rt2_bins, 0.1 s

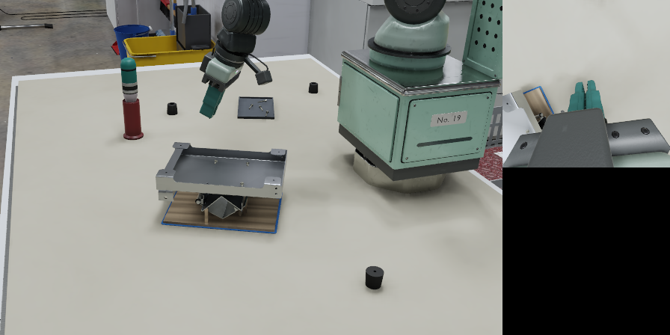R 378 -169 119, 29 -23 -93, -60 -80 1, 6. Camera 674 1009 591, -28 -85 -45, -95 31 2

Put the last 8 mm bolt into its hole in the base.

0 129 137 129 131 132 142 255
